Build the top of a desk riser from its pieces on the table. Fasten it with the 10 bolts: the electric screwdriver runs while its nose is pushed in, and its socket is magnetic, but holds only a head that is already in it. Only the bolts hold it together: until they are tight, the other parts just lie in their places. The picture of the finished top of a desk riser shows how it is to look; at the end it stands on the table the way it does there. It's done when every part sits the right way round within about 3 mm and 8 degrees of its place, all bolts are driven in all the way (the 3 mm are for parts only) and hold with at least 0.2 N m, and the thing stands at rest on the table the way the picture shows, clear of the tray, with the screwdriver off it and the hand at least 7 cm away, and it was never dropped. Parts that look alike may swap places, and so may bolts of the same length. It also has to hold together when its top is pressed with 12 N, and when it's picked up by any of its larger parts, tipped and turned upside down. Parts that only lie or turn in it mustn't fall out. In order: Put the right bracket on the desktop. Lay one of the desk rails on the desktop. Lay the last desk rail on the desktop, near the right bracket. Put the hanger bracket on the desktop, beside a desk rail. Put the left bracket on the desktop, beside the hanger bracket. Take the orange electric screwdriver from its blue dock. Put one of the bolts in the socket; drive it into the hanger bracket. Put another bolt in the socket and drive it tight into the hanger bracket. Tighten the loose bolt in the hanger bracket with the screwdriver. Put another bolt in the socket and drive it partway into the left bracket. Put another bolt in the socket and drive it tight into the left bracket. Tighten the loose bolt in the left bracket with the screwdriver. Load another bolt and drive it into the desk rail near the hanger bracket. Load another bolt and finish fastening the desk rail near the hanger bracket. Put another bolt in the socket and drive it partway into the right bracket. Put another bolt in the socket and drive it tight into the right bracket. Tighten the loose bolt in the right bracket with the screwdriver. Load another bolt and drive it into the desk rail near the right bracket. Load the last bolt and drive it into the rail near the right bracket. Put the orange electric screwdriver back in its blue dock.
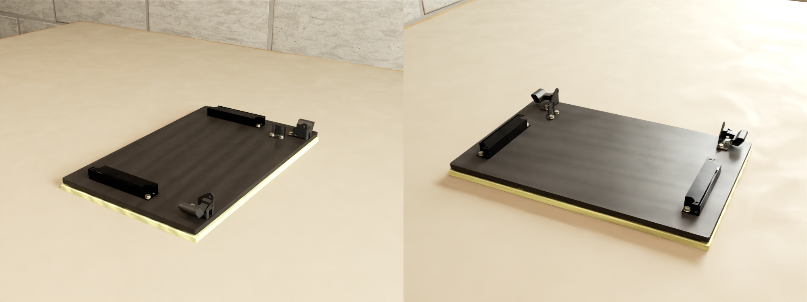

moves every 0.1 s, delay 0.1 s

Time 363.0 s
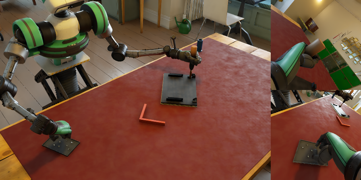C535 R416728482482597514565501576003t518534606i518560608m506543574r490541566l479539560e353680511 L592693599526498403403502474000t514456622i523455624m505454623r491466567l479465566e477713664

hold
Lt503480491
L500503500
hold
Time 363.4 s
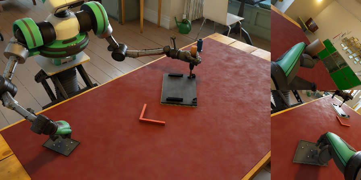C535 R416728482482597514565501576003t518534606i518560608m506543574r490541566l479539560e353680511 L592693600526498403403502474000t514456622i523455624m505454623r491466567l479465566e477713664

hold
hold
L500501500
L500499501
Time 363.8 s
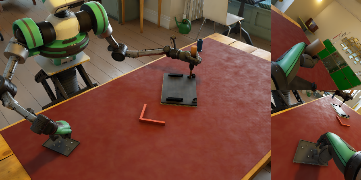C535 R416728482482597514565501576003t518534606i518560608m506543574r490541566l479539560e353680511 L592693599526498403403502474000t514456622i523455624m505454623r491466567l479465566e477713664

hold
hold
hold
hold
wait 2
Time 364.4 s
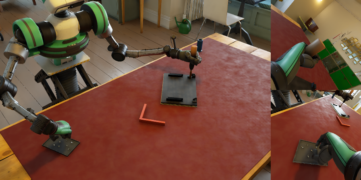C535 R417728482482597514565501576003t518534606i518560608m506543574r490541566l479539560e353680511 L592692600526497403403501474000t514456622i523455624m505454623r491466567l479465566e477713664

hold
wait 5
L500500498501500500500
L499500496503500500500
L499501491507500499500
